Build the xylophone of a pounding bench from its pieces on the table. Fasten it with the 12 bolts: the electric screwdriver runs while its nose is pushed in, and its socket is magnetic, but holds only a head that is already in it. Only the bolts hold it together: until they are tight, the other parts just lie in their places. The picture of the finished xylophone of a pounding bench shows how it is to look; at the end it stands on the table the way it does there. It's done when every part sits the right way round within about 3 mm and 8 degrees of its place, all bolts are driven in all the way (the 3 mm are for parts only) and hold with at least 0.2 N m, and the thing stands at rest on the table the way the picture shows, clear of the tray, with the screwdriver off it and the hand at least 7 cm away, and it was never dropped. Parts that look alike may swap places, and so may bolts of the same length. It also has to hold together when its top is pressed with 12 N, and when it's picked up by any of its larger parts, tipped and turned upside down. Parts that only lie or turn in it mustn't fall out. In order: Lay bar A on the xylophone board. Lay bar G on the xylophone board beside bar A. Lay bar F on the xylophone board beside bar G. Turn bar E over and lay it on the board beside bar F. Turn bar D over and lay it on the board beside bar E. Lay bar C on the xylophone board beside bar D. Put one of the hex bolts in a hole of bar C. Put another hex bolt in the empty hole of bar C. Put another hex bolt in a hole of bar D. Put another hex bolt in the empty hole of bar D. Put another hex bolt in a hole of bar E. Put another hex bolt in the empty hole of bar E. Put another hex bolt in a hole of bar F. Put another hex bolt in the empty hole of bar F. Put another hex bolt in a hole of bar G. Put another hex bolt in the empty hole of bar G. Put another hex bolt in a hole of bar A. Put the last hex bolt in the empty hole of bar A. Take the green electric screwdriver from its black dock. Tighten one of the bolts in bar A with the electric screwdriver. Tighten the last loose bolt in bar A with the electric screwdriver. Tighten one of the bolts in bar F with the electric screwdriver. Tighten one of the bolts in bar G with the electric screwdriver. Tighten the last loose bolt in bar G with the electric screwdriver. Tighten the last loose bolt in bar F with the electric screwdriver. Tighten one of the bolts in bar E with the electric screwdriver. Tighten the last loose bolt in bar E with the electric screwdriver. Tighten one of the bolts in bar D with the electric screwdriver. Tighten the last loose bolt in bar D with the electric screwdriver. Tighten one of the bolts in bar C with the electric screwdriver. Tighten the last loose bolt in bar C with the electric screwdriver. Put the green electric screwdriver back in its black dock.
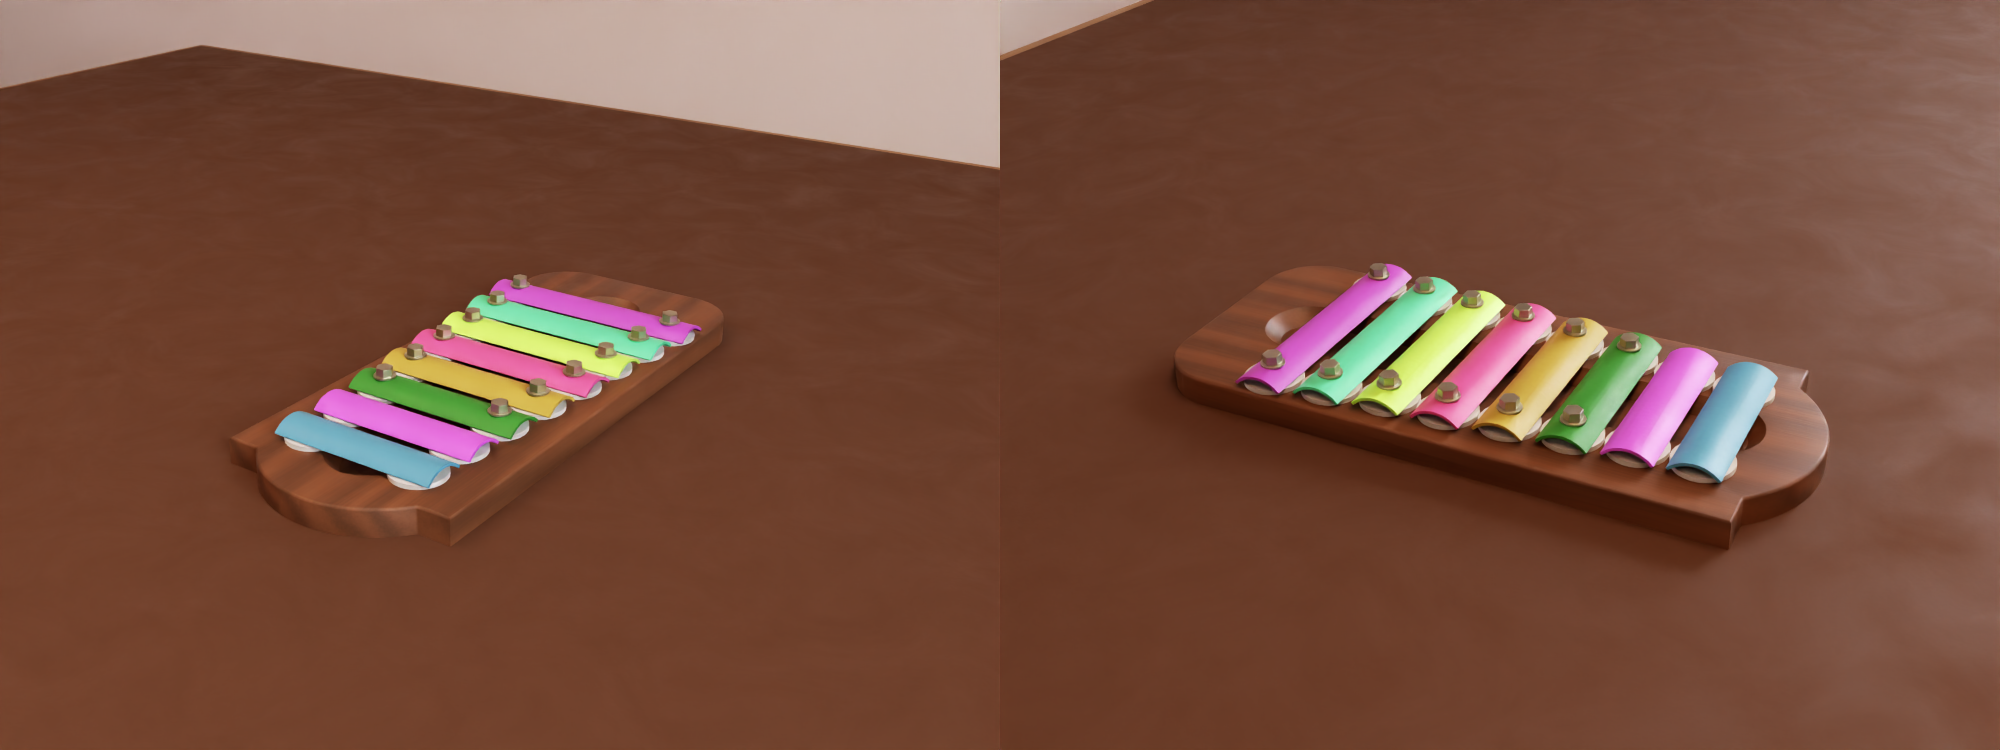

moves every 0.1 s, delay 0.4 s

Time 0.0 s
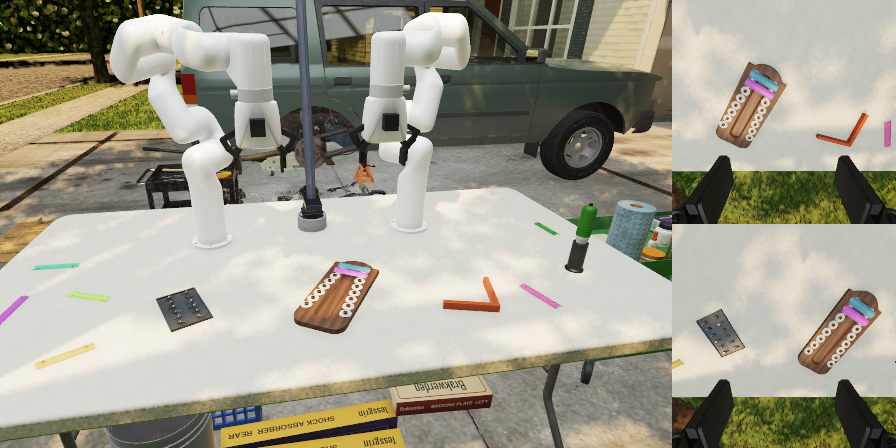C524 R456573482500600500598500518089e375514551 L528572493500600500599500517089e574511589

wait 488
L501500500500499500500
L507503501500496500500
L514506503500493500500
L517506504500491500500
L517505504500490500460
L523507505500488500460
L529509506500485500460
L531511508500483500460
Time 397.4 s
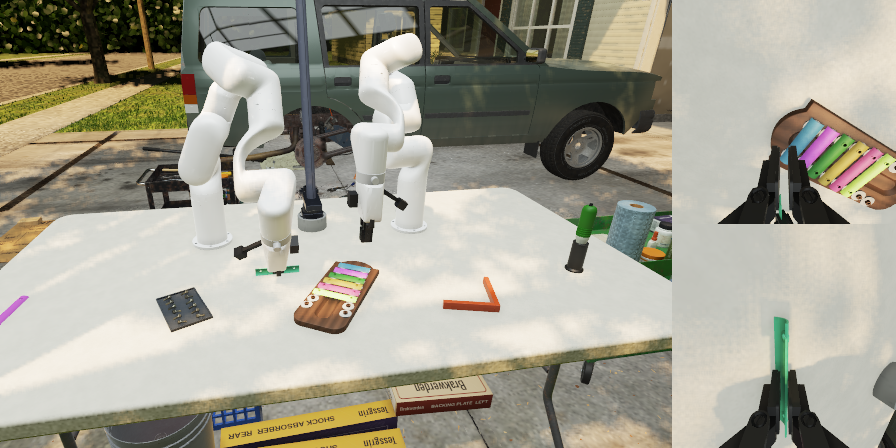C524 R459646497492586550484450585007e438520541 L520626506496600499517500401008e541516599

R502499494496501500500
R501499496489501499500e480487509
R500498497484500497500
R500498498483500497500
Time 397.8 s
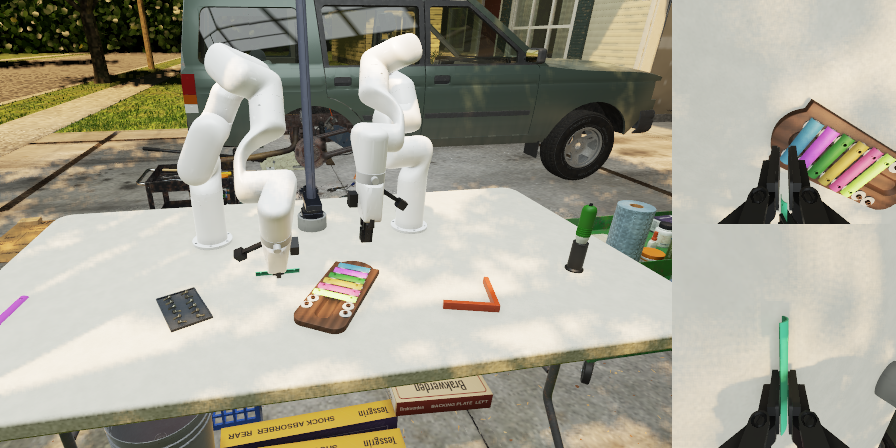C524 R460646494492586550484450585007e440522540 L520626506496600499517500401008e541516599

R500499499483500497500
R499499500482500497500
R497501501484500498537e443488480
R499502503486499498500
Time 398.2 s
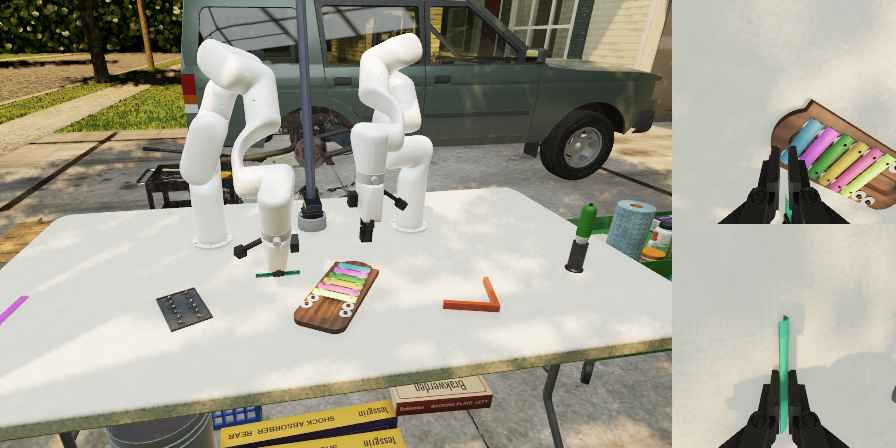C524 R460645492494593537484462591007e433517543 L520627506495600500517500401008e541516599

R501500502487499497500
R503500502492500497500
hold
R500500500
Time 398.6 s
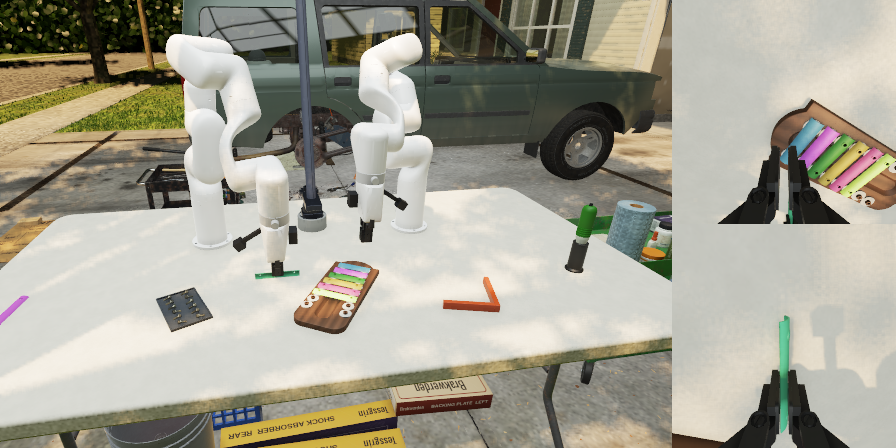C524 R460645492497599513483487598007e412511540 L520627506495600500517500401008e541516599

hold
hold
hold
hold
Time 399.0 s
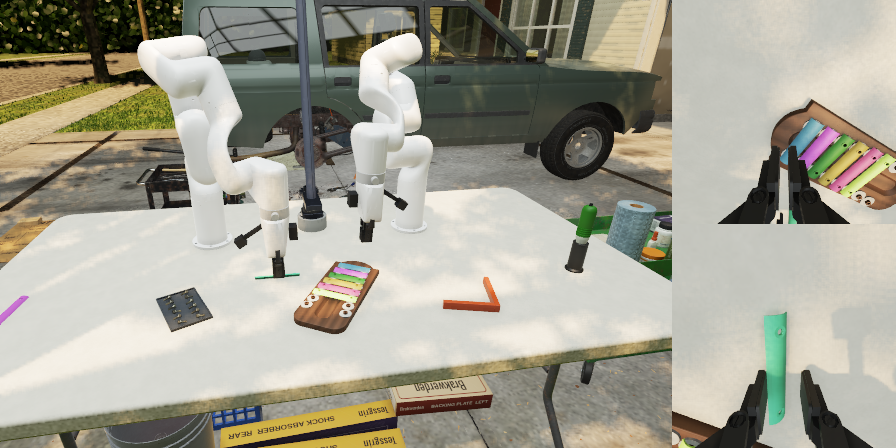C524 R460645492500600500483500598036e401511535 L520626506496600499517500401008e541516599

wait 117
R500499500 L498500500
R500496500 L493501501
R499494499 L484502500
R497493498 L474503500
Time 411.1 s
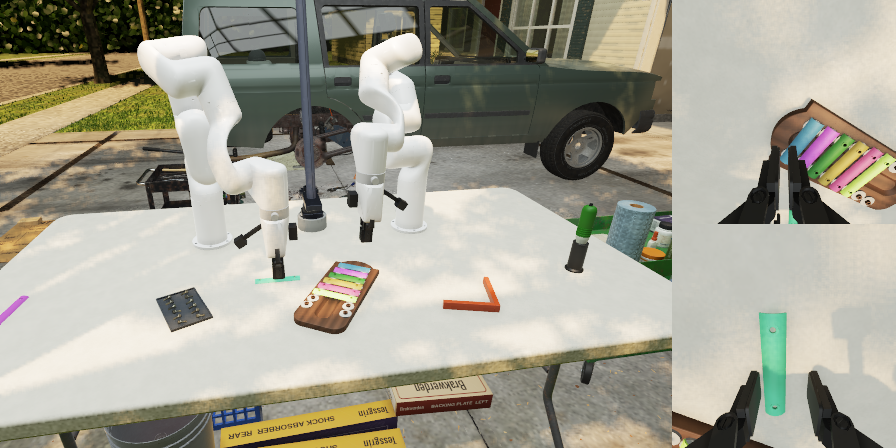C524 R460645492500600501483499599044e401511535 L520626506496600499517500401008e541516599

R493494498500500500486 L465504499500500500522
R487495497 L460505497e497496478
R480497496500500499500 L457508493
R475498493501500498500 L458510487500500500500e495496459
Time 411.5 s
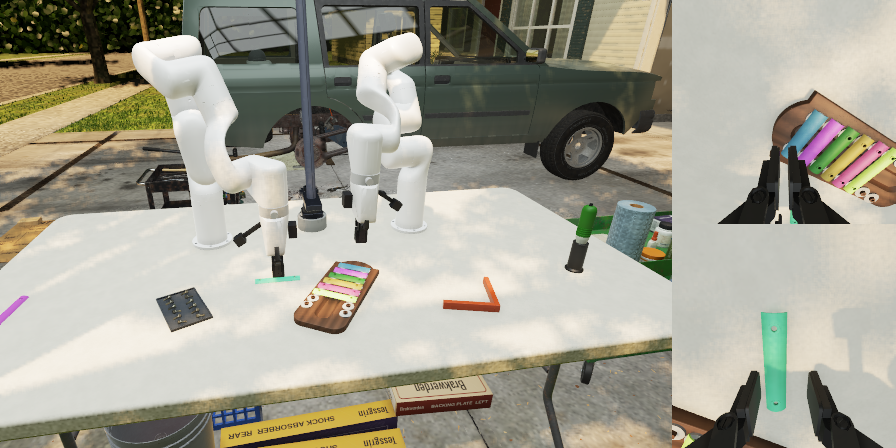C524 R460643492500600500483500599044e398511534 L515627506496600499517500402008e541516597

R472501493501500499500 L461510481e482504466
R472502492500501499500 L464511477
R474504494501500499500 L472517478499501501500
R480505494 L483524483
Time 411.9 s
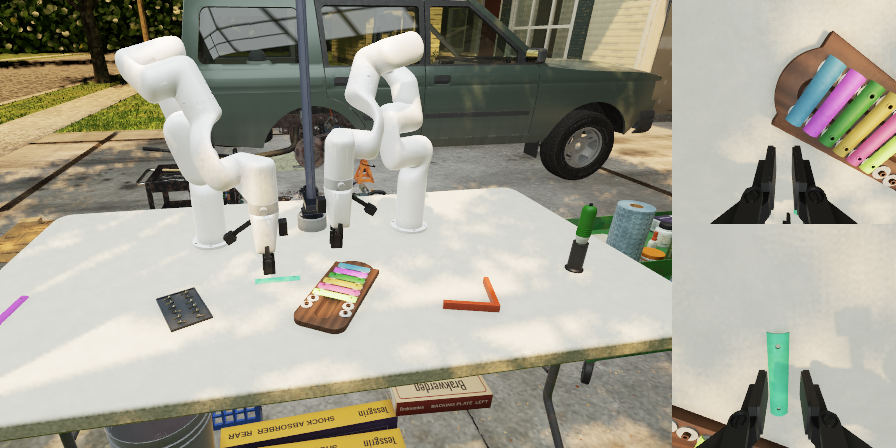C524 R453641490502600500483500599030e388512534 L498630504496600500517501402020e540514586

R487506497500500500500 L491525490
R494506498 L496520496
R498504498 L499512498
R500502499 L501507499
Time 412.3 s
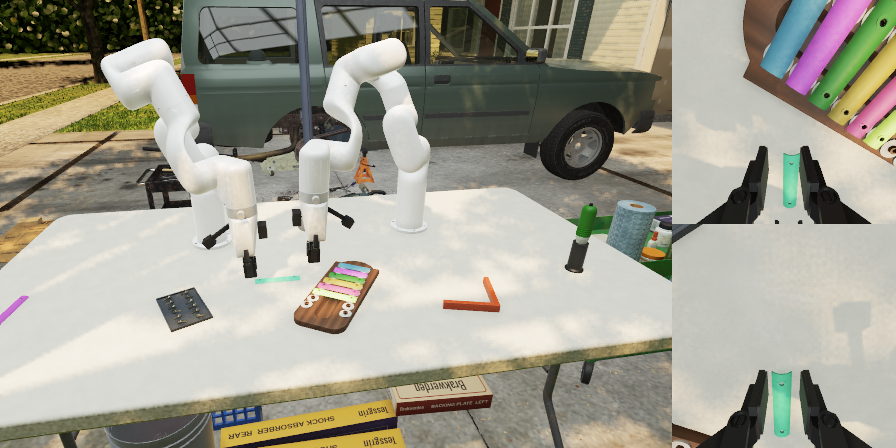C524 R441642487505600501483500599030e377514536 L483637495496600500517501401030e527519576

hold
hold
hold
hold
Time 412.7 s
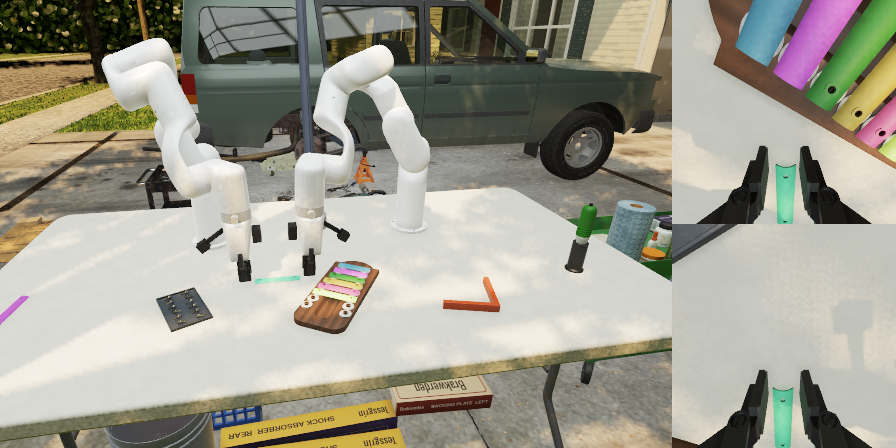C524 R439644486504600501483500599030e377514536 L481644493496600500516501401030e518524573

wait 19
R500500500500500500478 L500500500500500500479
R501502501 L499502500
R501505502 L497505500
R501507502 L497507501
R502507501500501500500 L497507501
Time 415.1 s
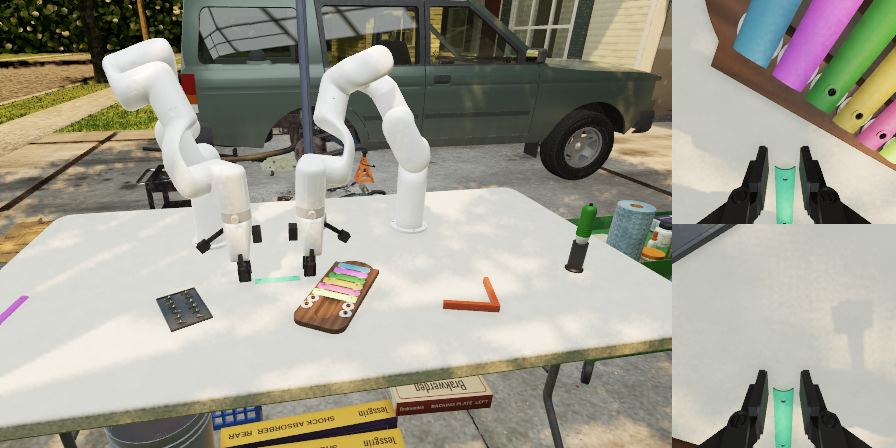C524 R439644486504600501483500599030e378514536 L481644493496600500517500401030e518524573

R503506501 L497505500
R504503500 L497503499
R504500500 L497501499
R505499500 L495500500
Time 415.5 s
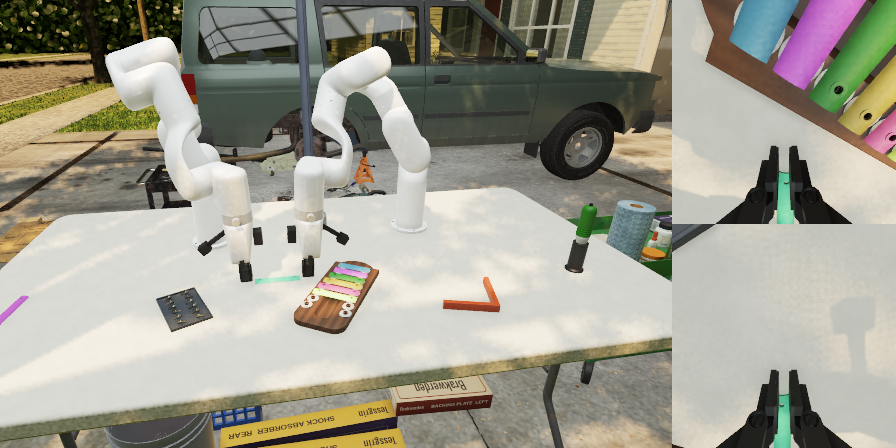C524 R439646487504600501483500599006e381513535 L480647494496600500517501401007e517525573

R505499501 L494499500
R506499500 L494498500
R507499500 L493498500
hold
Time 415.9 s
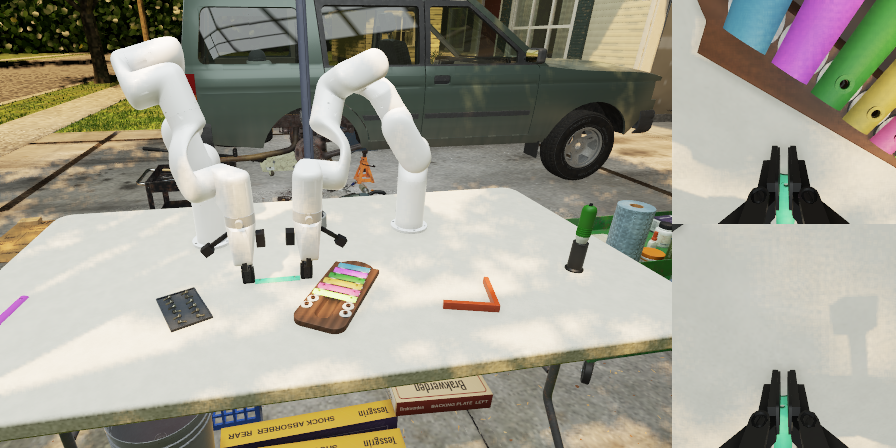C524 R441647487504600501484500599006e385512534 L479648493496600500517500401007e515526573

hold
hold
hold
hold
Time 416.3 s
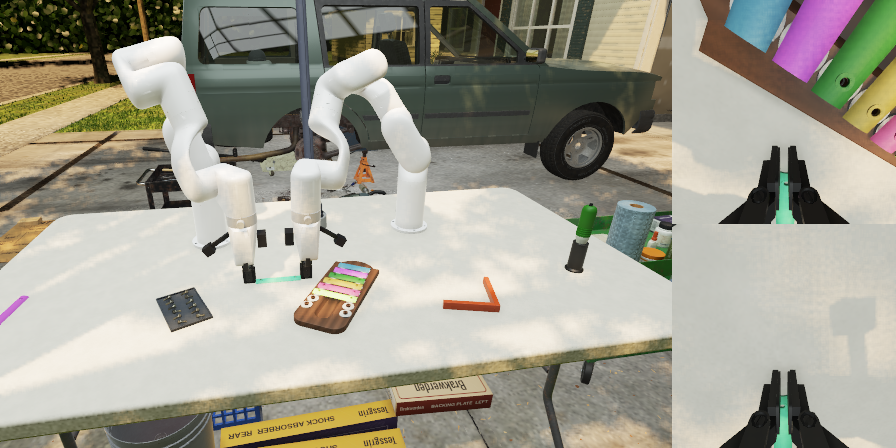C524 R441647487503600501484499599007e386512533 L479648493497600500517501401007e515527573

hold
R506498501 L492497500
R505495501500499498500 L493494500e505496498
R505490500 L492489500
R506483500500500498500 L493483498499501502500
R507477500500501498500 L494478498500502502500
R511475500500502498500 L497473496500503502500
R515475500500504498500 L502473494499505502500
